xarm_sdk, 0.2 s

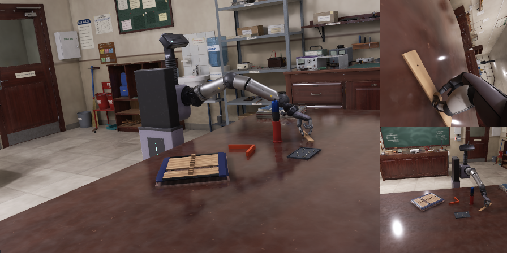R 87 -805 18, -28 -20 -94, 52 -85 3, 8, tips 13 25 104, 13 54 105, 5 37 62, -9 34 56. Base. Camera -1803 -1594 526, 76 62 -20, 61 -79 -11
arm.set_servo_cartesian([86.7, -805.0, 17.8, 178.3, 20.3, 30.7])
arm.set_gripper_position(83)
arm.move_thumb(12.9, 24.8, 104.1)
arm.move_index(13.2, 53.7, 105.3)
arm.move_middle(5.3, 36.8, 62.0)
arm.move_ring(-8.6, 33.5, 55.7)
base.move(0.0, 0.0, 0.0)

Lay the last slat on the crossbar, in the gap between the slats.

arm.set_servo_cartesian([86.8, -804.9, 17.7, 178.4, 20.3, 30.7])
arm.set_gripper_position(34)
arm.move_thumb(12.9, 28.8, 104.1)
arm.move_index(13.2, 49.7, 105.3)
arm.move_middle(5.3, 36.8, 62.1)
arm.move_ring(-8.6, 33.5, 55.8)
